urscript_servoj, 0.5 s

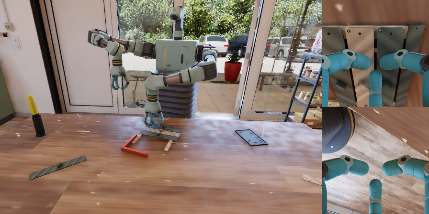R joints 120 61 -122 131 -110 92 -68, 367 -290 174, 0 0 -100, 28 -96 0, 21, tips 0 -19 133, 16 9 132, -16 10 133. L joints 85 8 -104 85 -120 89 -100, 491 -22 30, 0 0 -100, -88 -47 0, 15, tips 0 15 133, 13 -8 132, -13 -8 132. Torso joints 318. Base. Camera 1333 279 511, -88 -27 -38, -30 95 2
servoj([2.1023, 1.0612, -2.1279, 2.2894, -1.9199, 1.6045, -1.1875]) # right
rq_move(216) # right
set_thumb([0.000, -0.019, 0.133]) # right
set_index([0.016, 0.009, 0.132]) # right
set_middle([-0.016, 0.010, 0.133]) # right
servoj([1.4832, 0.1323, -1.8181, 1.4800, -2.0942, 1.5508, -1.7375]) # left
rq_move(229) # left
set_thumb([0.000, 0.015, 0.133]) # left
set_index([0.013, -0.008, 0.132]) # left
set_middle([-0.013, -0.008, 0.132]) # left
set_torso([0.318])
set_base([0.000, 0.000, 0.0000])

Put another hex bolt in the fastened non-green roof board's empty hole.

rq_move(215) # right
set_middle([-0.017, 0.009, 0.133]) # right
servoj([1.5020, 0.1496, -1.8134, 1.5084, -2.0857, 1.5639, -1.7284]) # left
rq_move(228) # left
set_index([0.013, -0.007, 0.132]) # left
set_middle([-0.014, -0.008, 0.132]) # left
set_base([0.000, 0.000, -0.0005])
